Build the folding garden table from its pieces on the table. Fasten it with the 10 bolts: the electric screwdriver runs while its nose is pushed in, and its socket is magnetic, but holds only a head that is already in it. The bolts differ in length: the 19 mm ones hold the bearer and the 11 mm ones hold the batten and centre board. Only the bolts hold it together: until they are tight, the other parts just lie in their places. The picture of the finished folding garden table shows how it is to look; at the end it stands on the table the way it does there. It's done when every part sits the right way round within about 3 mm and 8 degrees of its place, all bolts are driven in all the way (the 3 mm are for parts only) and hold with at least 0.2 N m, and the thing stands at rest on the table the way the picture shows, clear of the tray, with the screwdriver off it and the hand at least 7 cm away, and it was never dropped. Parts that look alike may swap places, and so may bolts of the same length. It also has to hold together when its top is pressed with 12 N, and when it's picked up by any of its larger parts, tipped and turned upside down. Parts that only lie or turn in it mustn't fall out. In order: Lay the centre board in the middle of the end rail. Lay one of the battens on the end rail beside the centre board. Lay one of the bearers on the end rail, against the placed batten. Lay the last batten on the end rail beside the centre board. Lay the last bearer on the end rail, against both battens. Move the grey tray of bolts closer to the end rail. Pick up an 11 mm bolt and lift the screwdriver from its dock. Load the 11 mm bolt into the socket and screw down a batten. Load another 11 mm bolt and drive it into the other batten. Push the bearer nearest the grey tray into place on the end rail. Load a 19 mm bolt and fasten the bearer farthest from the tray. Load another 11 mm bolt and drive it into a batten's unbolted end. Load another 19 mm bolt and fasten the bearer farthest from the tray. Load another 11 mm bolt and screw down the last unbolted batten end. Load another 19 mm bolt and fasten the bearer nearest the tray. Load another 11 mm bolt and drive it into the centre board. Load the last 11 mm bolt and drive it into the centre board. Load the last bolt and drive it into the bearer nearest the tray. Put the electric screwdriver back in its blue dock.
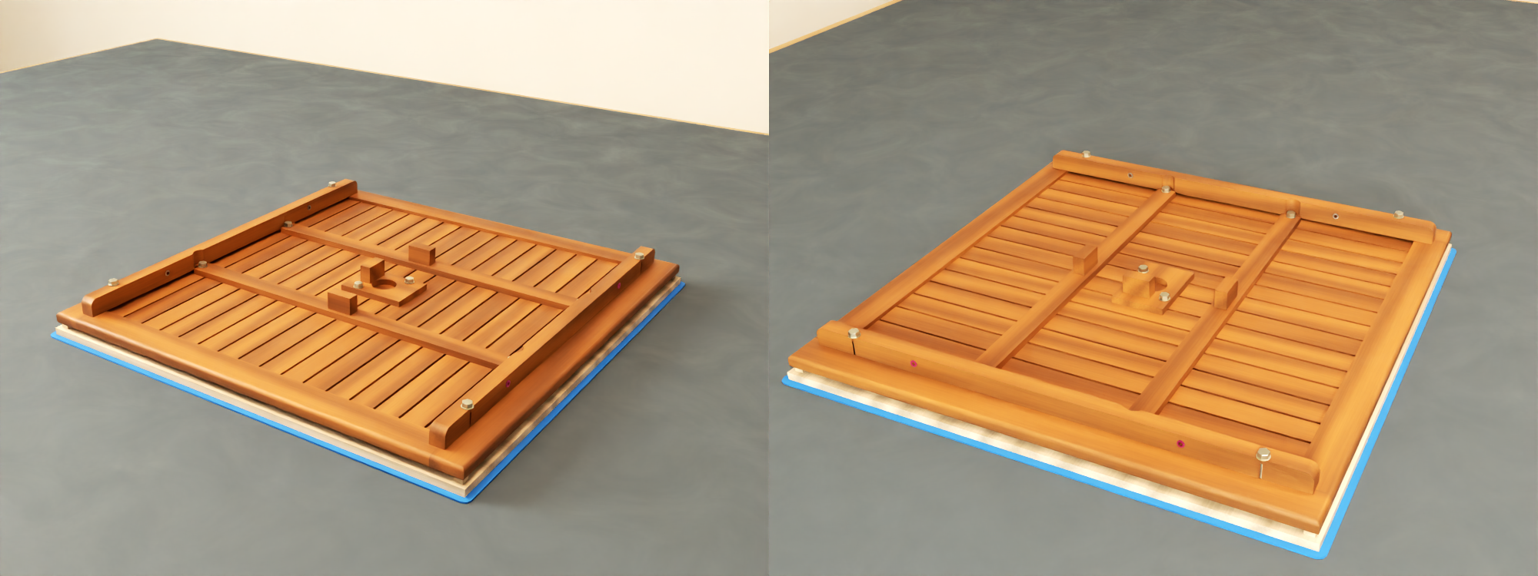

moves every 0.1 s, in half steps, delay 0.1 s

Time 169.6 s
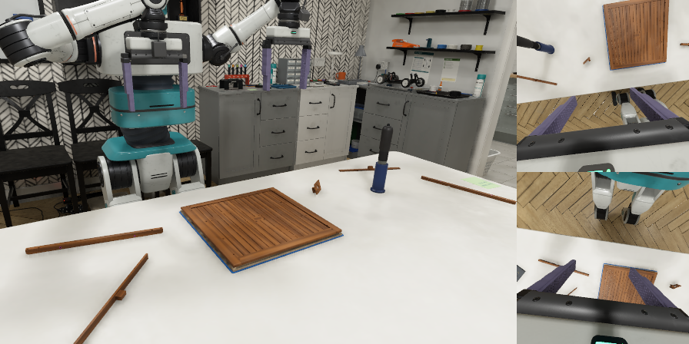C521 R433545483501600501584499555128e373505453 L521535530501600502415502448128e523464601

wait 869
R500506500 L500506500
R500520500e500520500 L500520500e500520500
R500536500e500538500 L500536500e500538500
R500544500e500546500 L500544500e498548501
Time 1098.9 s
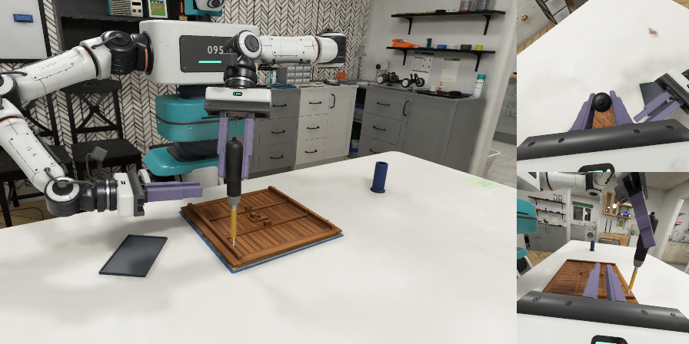C521 R469579435591509541541499409014e359532443 L492566413498588452400503508034e546504495

hold
hold
hold
L500498500
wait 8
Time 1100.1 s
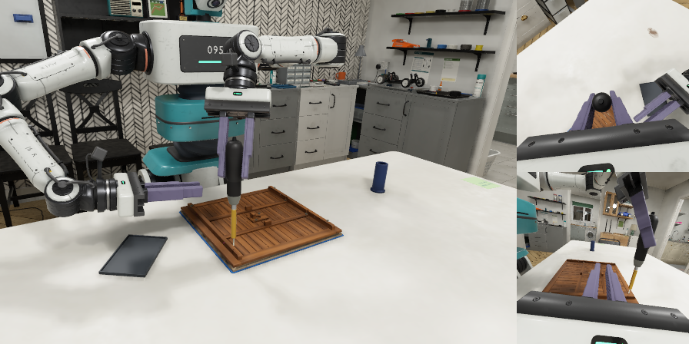C521 R469579435591509541541499409014e359532443 L492566413498588453400503508034e546504495

hold
hold
hold
hold
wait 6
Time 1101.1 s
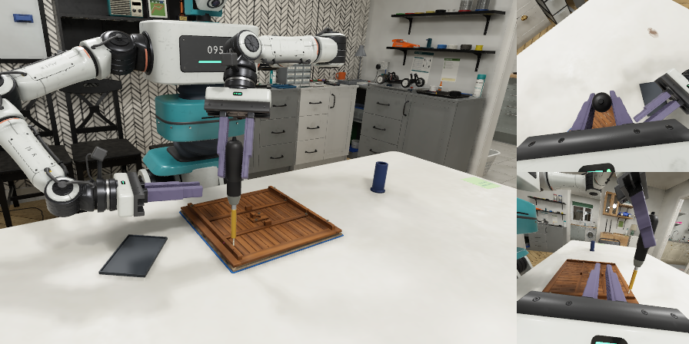C521 R469579435591509541541499409014e359532443 L492566413498588453400503508034e546504495

hold
hold
hold
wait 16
L500504500
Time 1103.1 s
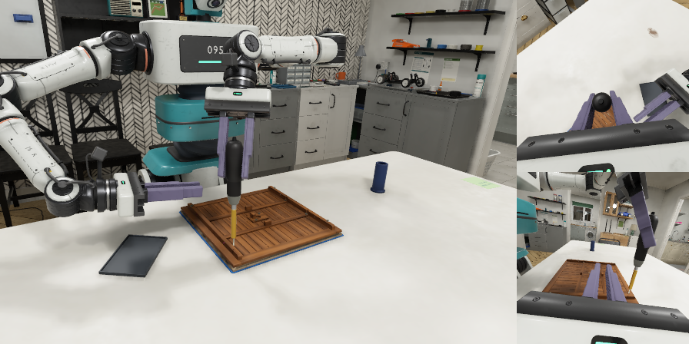C521 R469579435591509541541499409014e359532443 L492566413498588453400503508034e546504495

L500512500
L500512500
L500508500
hold
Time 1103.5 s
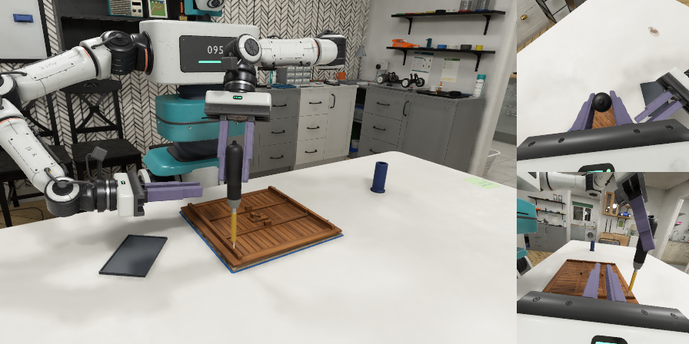C521 R469579435591509541541499409014e359532443 L492568412498588453400503508034e546505495

L500502500
L500502500
L500504500
L500506500
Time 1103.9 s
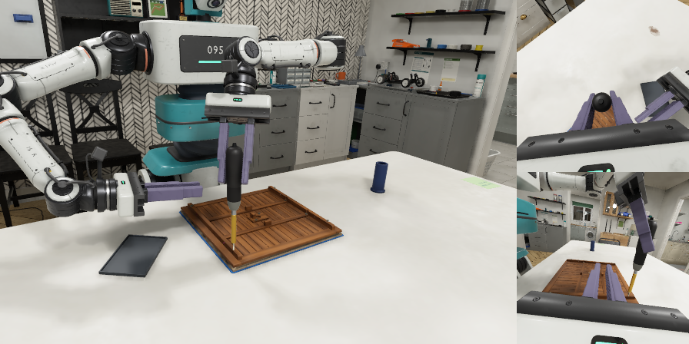C521 R469579435591509541541499409014e359532443 L492569412498588453400502508034e546506495

L500504500
L497502499
hold
L500498500
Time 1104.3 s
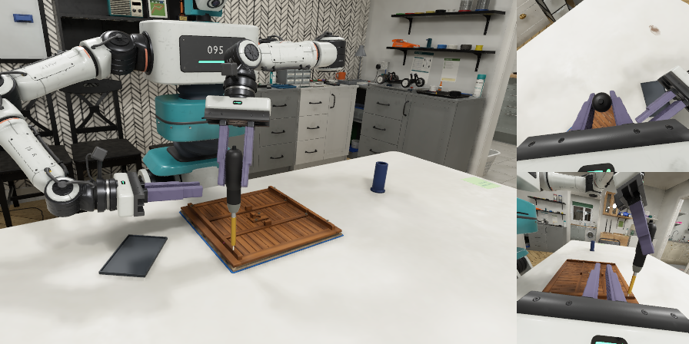C521 R469579435591509541541499409014e359532443 L491570412498588453400502508034e546506495

L504496498
L504496500
L504498503
L499498503
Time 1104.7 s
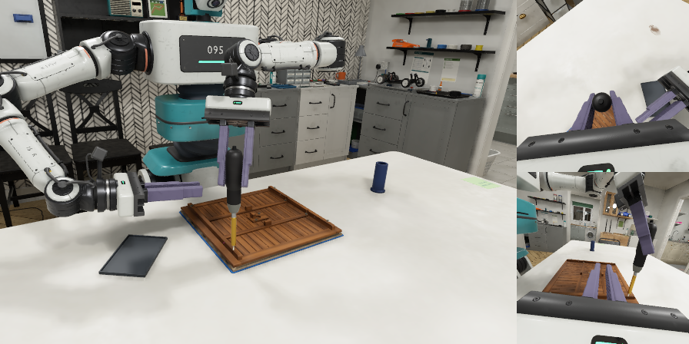C521 R469579435591509541541499409014e359532443 L492570412498588453400502508034e546506495

L496498502
L498496501
L500496500
L500496500
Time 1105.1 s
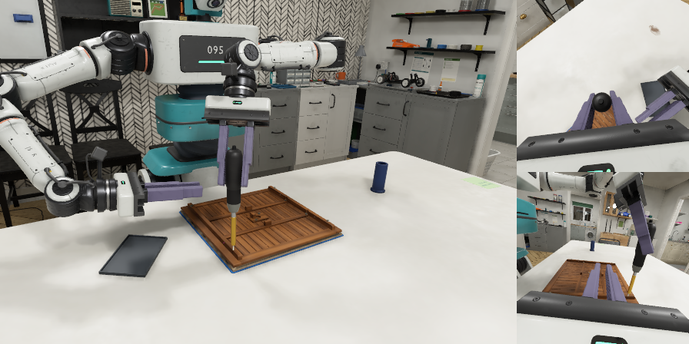C521 R469579435591509541541499409014e359532443 L492570412499588453400503508034e546506495

hold
hold
L500498500
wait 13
L500502500
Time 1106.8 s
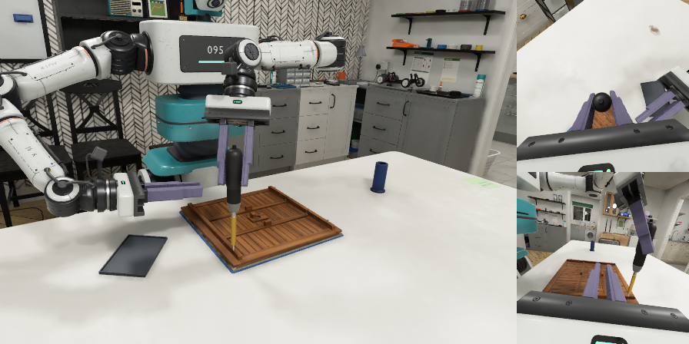C521 R469579435591509541541499409014e359532443 L492570412498588453400502508034e546506495

L500506500
L500508500
L500510500
L500510500
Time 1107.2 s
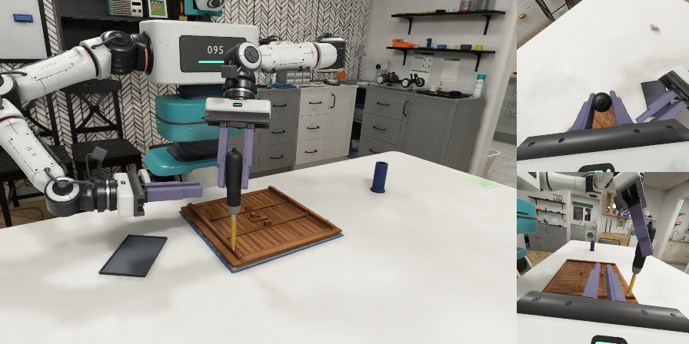C521 R469579435591509541541499409014e359532443 L492571412498588453400502508034e546507495

L500512500
L500514500
L500512500
L500512500
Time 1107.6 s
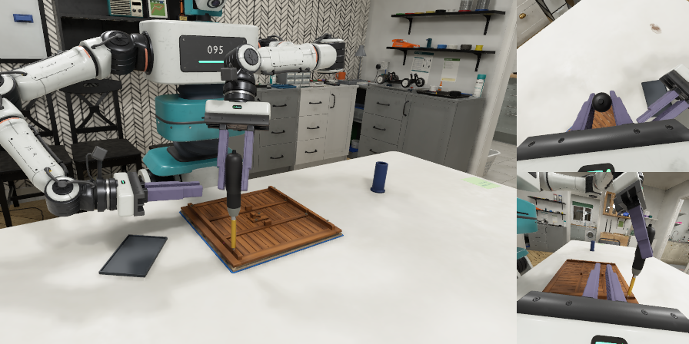C521 R469579435591509541541499409014e359532443 L492572412499588453400503508034e546507495

hold
hold
hold
hold
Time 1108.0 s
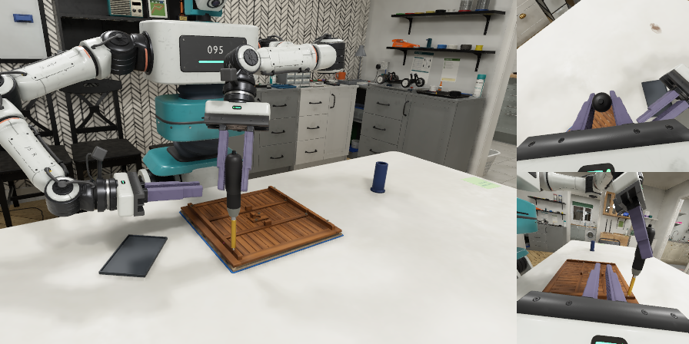C521 R469579435591509541541499409014e359532443 L492572412499588453400503508034e546508495

hold
L500512500
hold
hold
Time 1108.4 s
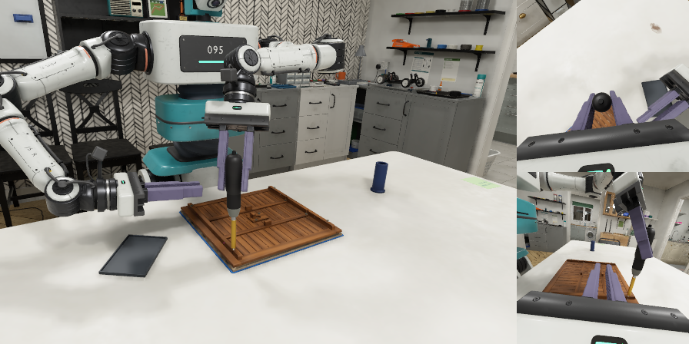C521 R469579435591509541541499409014e359532443 L492573412499588453400503508034e546508495

hold
hold
L500512500
hold
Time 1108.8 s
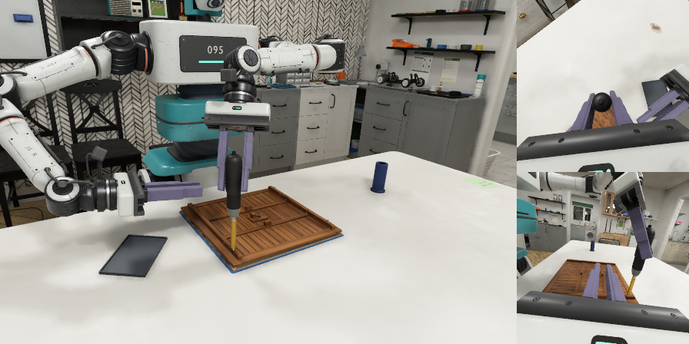C521 R469579435591509541541499409014e359532443 L492573412499588453400503508034e546508495

hold
hold
hold
L500512500
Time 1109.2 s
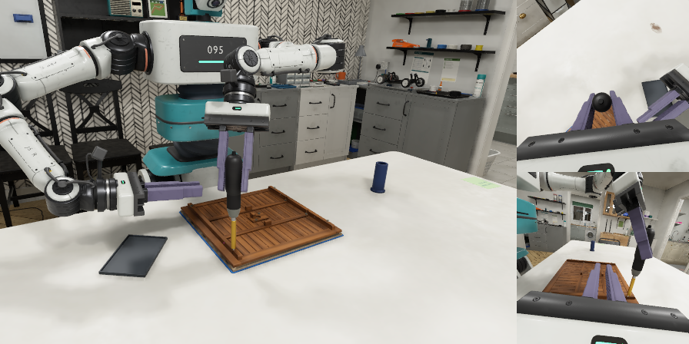C521 R469579435591509541541499409014e359532443 L492573412499588453400503508034e546508495

hold
hold
L500512500
hold
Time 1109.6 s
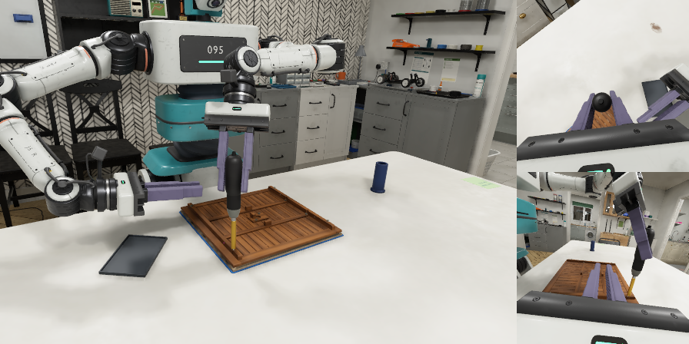C521 R469579435591509541541499409014e359532443 L492573412499588453400503508034e546508495

hold
L500512500
hold
hold
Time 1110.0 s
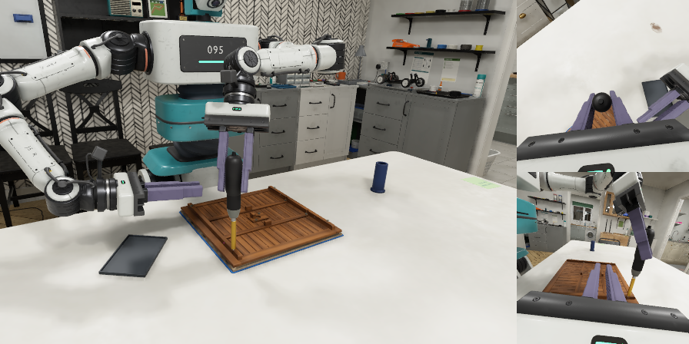C521 R469579435591509541541499409014e359532443 L492573412499588453400503508034e546508495

hold
hold
L500512500
hold
